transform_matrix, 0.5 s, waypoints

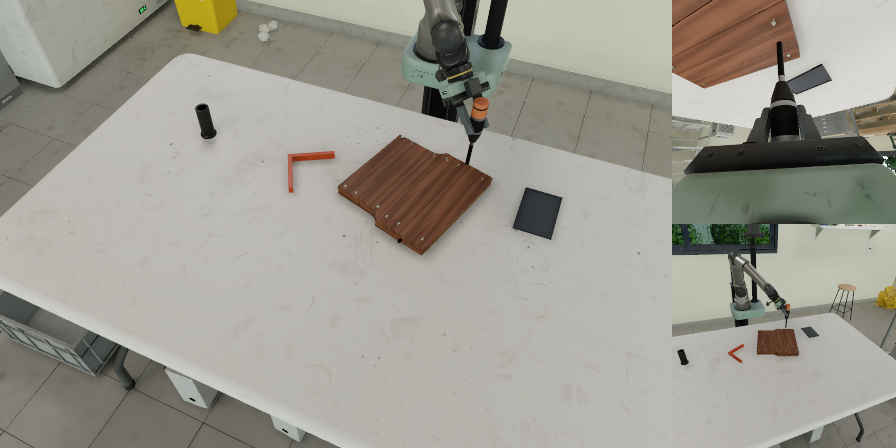R 556 251 948, 37 55 -75, -83 55 0, 36. Base. Camera 1634 403 1849, -56 -29 -77, -42 91 -3
matrix: -0.413 -0.833 0.368 0.556 -0.627 0.553 0.548 0.251 -0.660 -0.004 -0.751 0.948; gripper: 0.036
base: 0.000 0.000 0.000

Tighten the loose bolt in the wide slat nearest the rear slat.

matrix: -0.376 -0.866 0.330 0.548 -0.647 0.500 0.576 0.230 -0.664 0.003 -0.748 0.944; gripper: 0.026
